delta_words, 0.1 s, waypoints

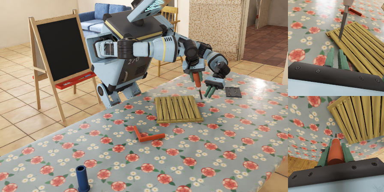R 265 584 1426, 26 91 32, -94 17 28, 34. L 348 726 1514, -54 55 -64, -74 5 67, 13. Base. Camera 810, -2 43 90, 100 4 0

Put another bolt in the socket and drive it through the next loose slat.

R left 28 near 10 tipnear 3 tipleft 3 close 34 L right 35 down 3 away 28 tipaway 2 cw 6 tipright 10 close 3 B500500500
